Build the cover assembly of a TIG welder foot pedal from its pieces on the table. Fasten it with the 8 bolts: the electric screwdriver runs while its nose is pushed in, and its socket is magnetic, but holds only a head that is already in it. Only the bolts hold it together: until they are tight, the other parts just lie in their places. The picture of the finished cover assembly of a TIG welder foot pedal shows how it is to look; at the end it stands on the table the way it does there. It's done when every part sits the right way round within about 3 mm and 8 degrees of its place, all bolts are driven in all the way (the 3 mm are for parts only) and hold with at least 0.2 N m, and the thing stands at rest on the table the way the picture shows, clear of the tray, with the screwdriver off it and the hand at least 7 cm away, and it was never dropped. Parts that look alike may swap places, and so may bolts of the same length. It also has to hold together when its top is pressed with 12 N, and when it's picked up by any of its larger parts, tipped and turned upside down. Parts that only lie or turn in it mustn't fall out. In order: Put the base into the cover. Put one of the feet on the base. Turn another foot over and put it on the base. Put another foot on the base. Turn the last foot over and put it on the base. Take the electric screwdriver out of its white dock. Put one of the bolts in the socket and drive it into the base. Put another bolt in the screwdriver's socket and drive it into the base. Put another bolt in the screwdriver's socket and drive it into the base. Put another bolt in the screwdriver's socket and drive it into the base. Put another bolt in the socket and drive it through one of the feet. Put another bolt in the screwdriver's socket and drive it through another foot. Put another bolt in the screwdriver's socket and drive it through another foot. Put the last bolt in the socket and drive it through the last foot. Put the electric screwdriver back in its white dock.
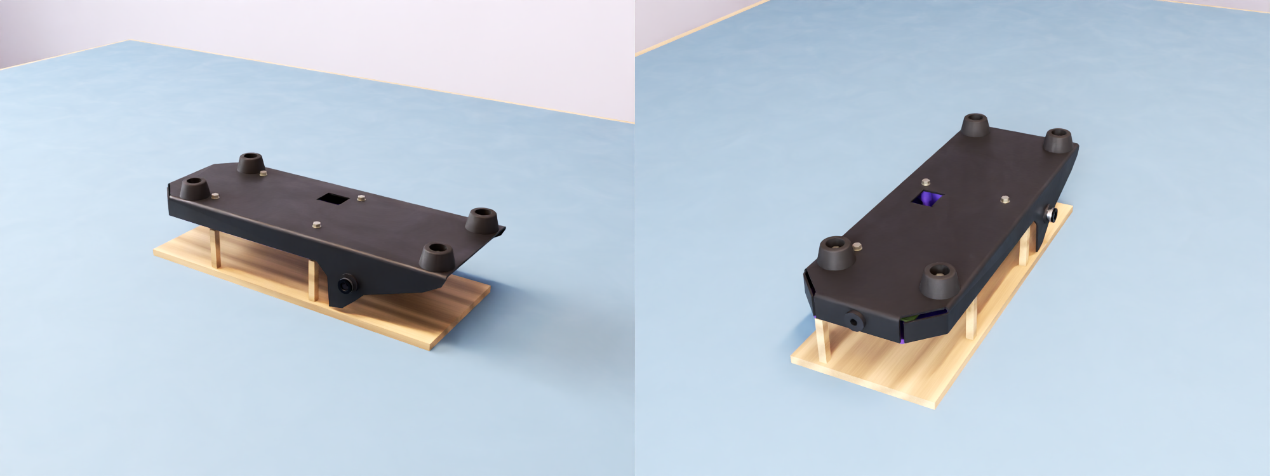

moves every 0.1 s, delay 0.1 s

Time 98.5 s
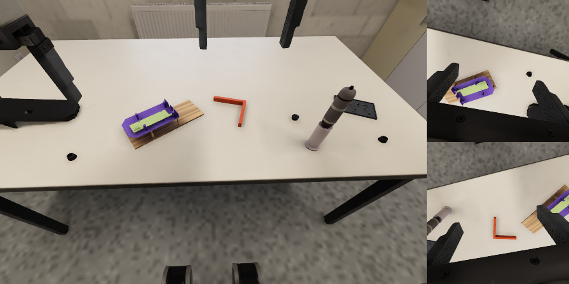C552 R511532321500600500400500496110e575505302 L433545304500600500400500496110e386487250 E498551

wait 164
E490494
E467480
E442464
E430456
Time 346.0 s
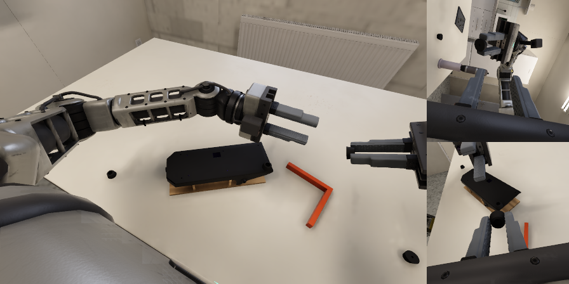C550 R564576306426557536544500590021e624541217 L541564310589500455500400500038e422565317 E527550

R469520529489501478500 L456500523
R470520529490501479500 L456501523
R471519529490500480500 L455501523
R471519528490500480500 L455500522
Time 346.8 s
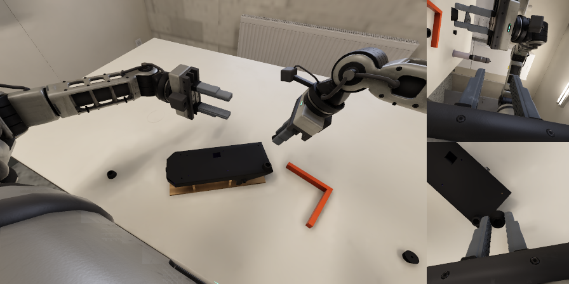C550 R537595332481598509545500589021e595529267 L505564328589500455500400500038e401554307 E527550

R482523517490500481500 L488501506
R489520509493500485500 L495500503
R496517503496499490500
R499514500
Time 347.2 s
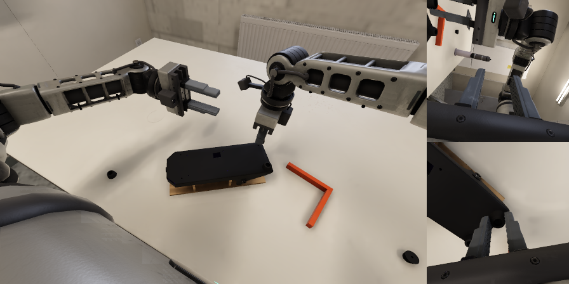C550 R533602335500600500545500589021e574531278 L502564330589500455500400500038e401553306 E527550

R499510499
R499504500
hold
hold
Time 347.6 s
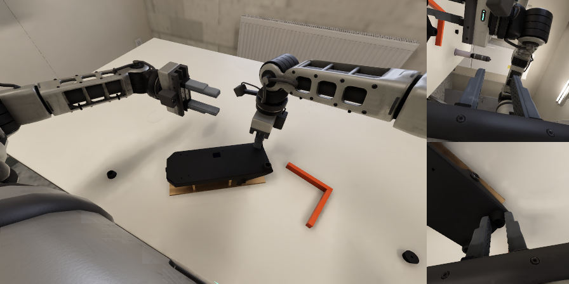C550 R533605335500600500545500589021e573532278 L502564330589500455500400500038e401553307 E527550

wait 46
R500501500
R501503500
R501506499
R501505499
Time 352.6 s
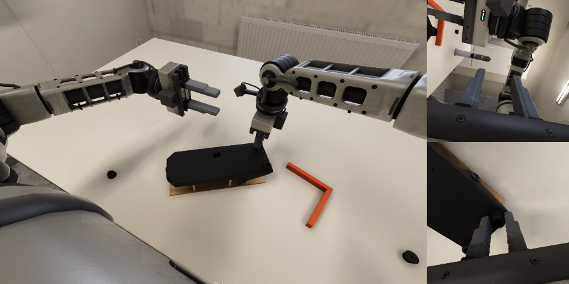C550 R533605335500600500545500589021e574533278 L502564330589500455500400500038e401553307 E527550

R500502500500500500515
hold
hold
hold
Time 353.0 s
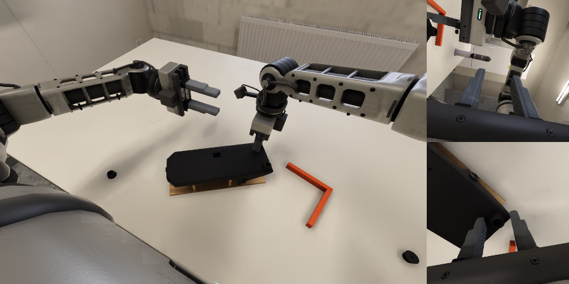C550 R533606335500600500545500589036e573533278 L502564330589500455500400500038e401553307 E527550

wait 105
R500499500
R500492500
R501483500
R501474500
R501470501
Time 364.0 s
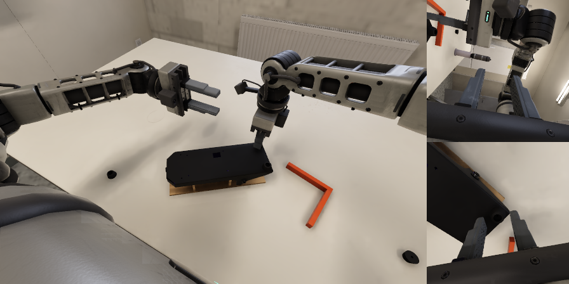C550 R533600335500600500545500589036e575530278 L502564330589500455500400500038e401553307 E527550

R500474500
R500481500
R500490500
hold
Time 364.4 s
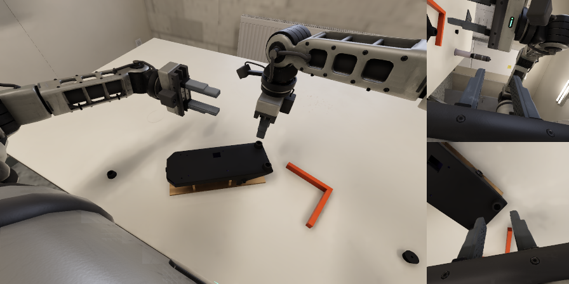C550 R533591335500600500545500589036e575525277 L502564330589500455500400500038e401553307 E527550

hold
R500500500
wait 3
B500500501
R498500501 L498500500 B499500506
R494500502500499500500 L495500500500498500500 B497500514
R489500503500498500500 L490500500500497500500 B494500523
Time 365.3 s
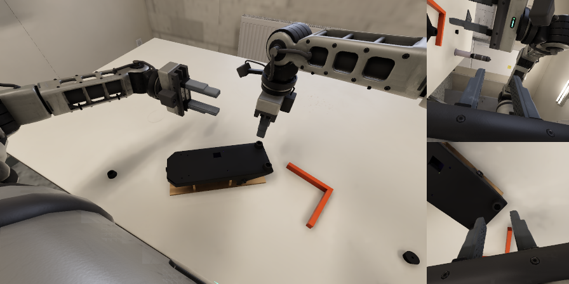C550 R532591336500600500544500590036e574525278 L501564330590500456500400500038e399553306 E527550

R486500503500497500500 L486500500500497500500 B492500531
R484500504500496500500 L485499500500497500500 B491500539
R484500504500496500500 L486500500500496500500 B490499547
R485500504500496500500 L487500500500496500500 B488499554
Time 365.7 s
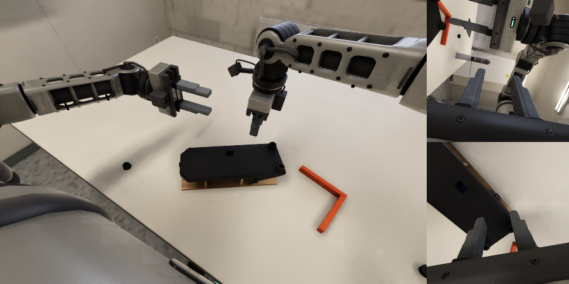C550 R527591337500600500540500592036e567526280 L496564330592500460500400500038e393548300 E527550

R486499503500496500500 L487500500500497500500 B486499560
R487499503500497500500 L487500500500497500500 B485499565
R487500503501497500500 L488500500500497500500 B484499570
R489500503 L490500499500498500500 B483499575
